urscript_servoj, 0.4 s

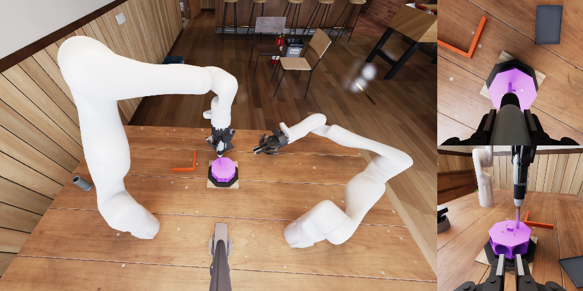R joints -54 95 -89 100 26 65 81, 416 -175 160, -32 89 -33, 94 34 0, 12. L joints 37 22 -12 92 5 66 -79, 370 18 240, 0 0 -100, 50 -87 0, 34. Camera -85 4 819, 62 3 -79, 5 -100 0
servoj([-0.9379, 1.6530, -1.5522, 1.7450, 0.4595, 1.1422, 1.4123]) # right
rq_move(220) # right
servoj([0.6398, 0.3866, -0.2020, 1.6104, 0.0792, 1.1567, -1.3818]) # left
rq_move(153) # left

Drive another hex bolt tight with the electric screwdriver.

servoj([0.6693, 0.3604, -0.2093, 1.5473, 0.0737, 1.2445, -1.4112]) # left
rq_move(182) # left
